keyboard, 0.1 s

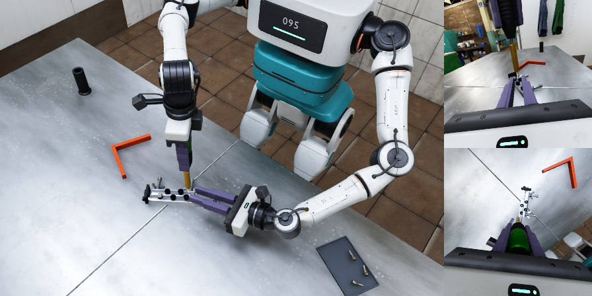R -84 738 590, 0 100 0, 9 0 100, 36. L -61 877 577, -87 19 45, 46 1 89, 20. Base. Camera 1723, 1 76 65, 100 -1 0

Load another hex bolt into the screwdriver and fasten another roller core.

R> a13 w6 x36 L> d1 f2 w3 k1 l1 x20
